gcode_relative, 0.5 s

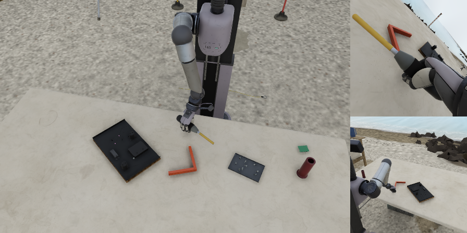R 477 -51 31, 6 11 -99, 87 -50 0, 0, tips 12 38 101, 18 41 102, 4 39 101, -10 36 99. Base. Camera 1321 73 1125, -64 -15 -76, -21 98 -1

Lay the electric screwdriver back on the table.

G91 G1 X1.6 Y0.0 Z-11.1
